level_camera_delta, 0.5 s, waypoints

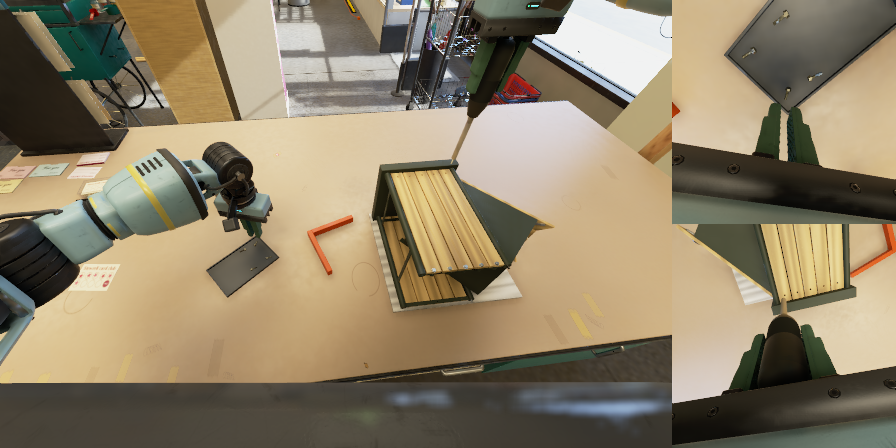R 251 196 451, 0 100 1, -99 0 -11, 36. L -205 527 387, 0 100 -1, -98 0 19, 9. Base. Head 0 52. Camera 569, 0 79 62, 100 0 0

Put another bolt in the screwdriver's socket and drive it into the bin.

R500510501500500500490 L499508492500504500505 B500500500
